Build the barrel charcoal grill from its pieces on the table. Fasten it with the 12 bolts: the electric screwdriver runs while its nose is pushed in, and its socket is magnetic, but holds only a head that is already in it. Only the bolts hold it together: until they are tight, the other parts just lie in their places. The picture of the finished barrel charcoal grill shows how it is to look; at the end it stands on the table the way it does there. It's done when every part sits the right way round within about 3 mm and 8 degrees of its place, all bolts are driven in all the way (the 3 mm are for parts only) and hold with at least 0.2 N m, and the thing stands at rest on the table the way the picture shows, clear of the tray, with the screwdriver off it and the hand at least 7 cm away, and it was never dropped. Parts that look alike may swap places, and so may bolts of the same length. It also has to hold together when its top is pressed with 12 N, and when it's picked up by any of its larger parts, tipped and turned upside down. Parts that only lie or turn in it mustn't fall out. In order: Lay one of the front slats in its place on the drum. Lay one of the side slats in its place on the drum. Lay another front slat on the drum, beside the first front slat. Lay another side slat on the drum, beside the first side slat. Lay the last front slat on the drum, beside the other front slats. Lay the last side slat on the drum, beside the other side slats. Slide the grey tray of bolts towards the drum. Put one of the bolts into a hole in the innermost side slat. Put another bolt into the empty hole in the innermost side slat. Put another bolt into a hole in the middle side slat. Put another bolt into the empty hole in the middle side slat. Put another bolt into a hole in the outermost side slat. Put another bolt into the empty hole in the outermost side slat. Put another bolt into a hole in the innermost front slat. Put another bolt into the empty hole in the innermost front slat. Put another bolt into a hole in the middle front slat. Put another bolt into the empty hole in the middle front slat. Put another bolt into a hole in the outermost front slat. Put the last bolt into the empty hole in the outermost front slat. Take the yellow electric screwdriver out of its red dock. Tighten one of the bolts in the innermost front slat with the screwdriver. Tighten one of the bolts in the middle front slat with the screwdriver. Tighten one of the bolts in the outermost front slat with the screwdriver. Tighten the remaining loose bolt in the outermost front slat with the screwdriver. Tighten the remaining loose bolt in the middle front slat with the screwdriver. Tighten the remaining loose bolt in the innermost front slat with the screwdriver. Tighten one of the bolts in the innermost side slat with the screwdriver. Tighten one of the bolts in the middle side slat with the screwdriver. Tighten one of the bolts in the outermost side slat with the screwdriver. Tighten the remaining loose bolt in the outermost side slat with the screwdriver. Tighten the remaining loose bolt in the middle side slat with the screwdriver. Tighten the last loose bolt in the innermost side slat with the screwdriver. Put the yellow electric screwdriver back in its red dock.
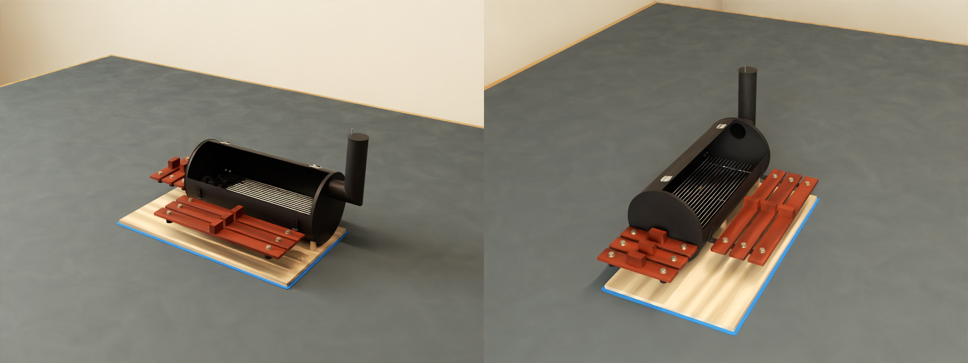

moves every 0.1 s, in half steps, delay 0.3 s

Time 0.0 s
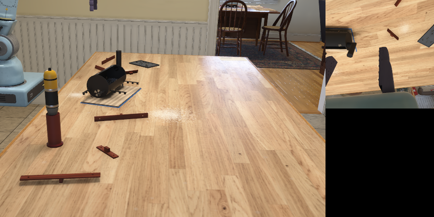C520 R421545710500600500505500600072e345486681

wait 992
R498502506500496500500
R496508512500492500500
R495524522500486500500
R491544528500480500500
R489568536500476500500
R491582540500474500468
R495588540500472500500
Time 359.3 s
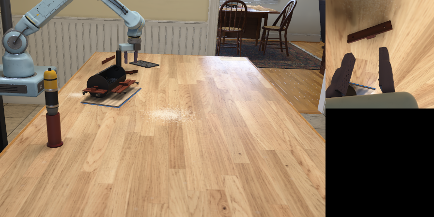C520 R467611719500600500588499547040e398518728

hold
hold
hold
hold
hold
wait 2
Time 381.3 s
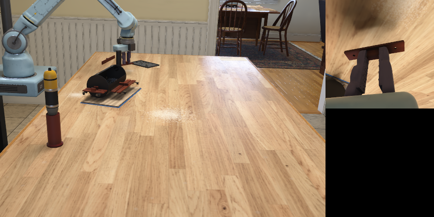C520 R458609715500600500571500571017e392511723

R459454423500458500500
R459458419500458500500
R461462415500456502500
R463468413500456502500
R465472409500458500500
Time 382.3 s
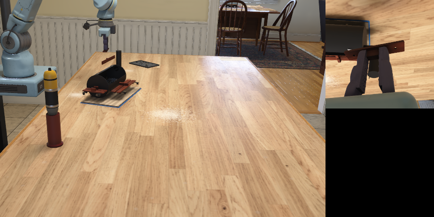C520 R436584669500600500493500600017e369496697

R481500405500458500500
R483508401500456500500
R487514400500458500500
R493522402500458500500
R495526404500458500500
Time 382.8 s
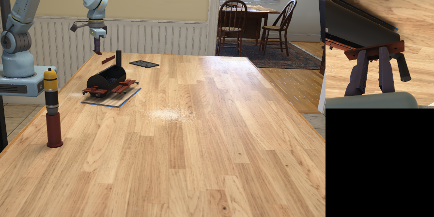C520 R431582645500600500458500591017e368498686

R497534406500458500500
R499540412500458498500
R501550416500456498500
R501558424498458500500
R504560438498462500500
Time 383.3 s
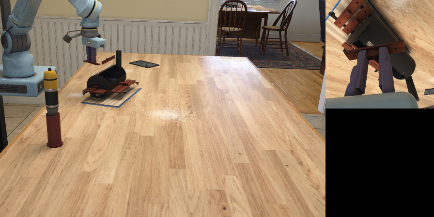C520 R428589619499600500426499567017e371508668

R504554452500468500500
R505542470500478498500
R503530484500486498500
R502514496
hold
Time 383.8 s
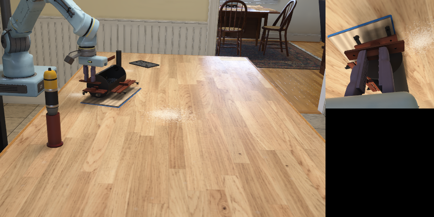C520 R429605599500600500406500533017e375524651

R500498500
hold
hold
hold
hold
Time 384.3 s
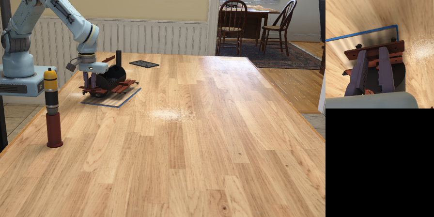C520 R429607598500600500404500529017e375525650

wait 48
R500506502
R500520506
R502532510500500502500
R502528510
hold
R500502502
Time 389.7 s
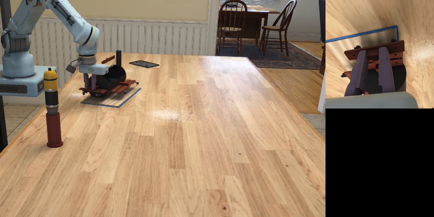C520 R429611599500600500404500529017e376526650

hold
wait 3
R500500500500500500513
hold
hold
hold
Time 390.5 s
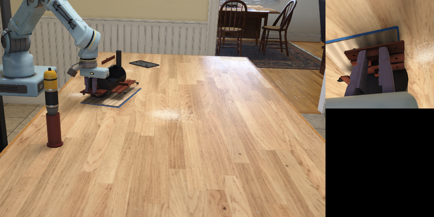C520 R430613600500600500404500529017e376526650

hold
hold
hold
hold
hold
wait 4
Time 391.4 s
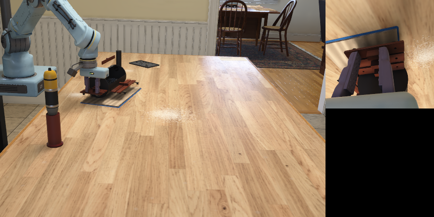C520 R430613600500600500404500529030e376526650

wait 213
R500498500
R496486500
R492474504
R494472508500502500500
R498472514500506500500
R499462530500510500500
R500446548500516500500
R498442568500520500500
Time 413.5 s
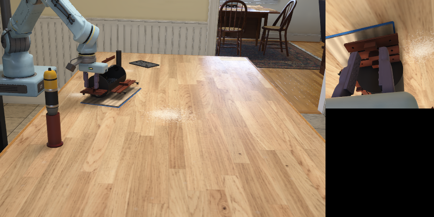C520 R429608601500600500405500530030e375523651

R497446582500522500500
R497452590500522500500
R499458596502522500500
R499464600502522500500
R497470600500522502500
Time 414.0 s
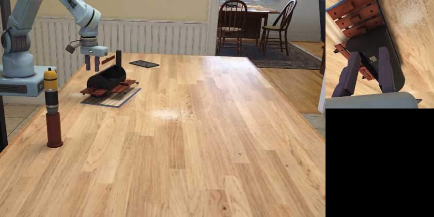C520 R428594618500600500411500546030e371511663

R497474600500524502500
R499478602500524500500
R499480602500522500500
R500482604500522500500
R500484604500522500500
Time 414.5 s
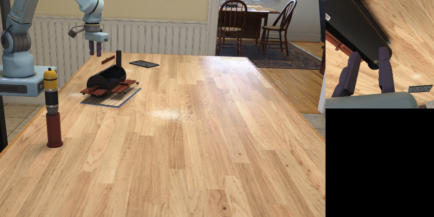C520 R428585648500600500425500566030e365497685

R500488606502522500500
R500494606502522500500
R500498604500522502500
R500502604500522502500
R500504606500522500500
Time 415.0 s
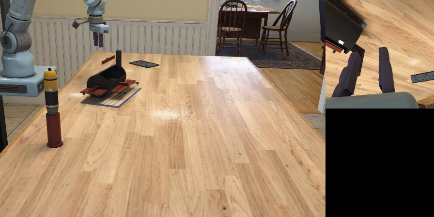C520 R427581674500600500439500579030e360492697

R500504606500522500500
R498504608500522500500
R498506606500522500500
R498508604500524500500
R498514606502524500500
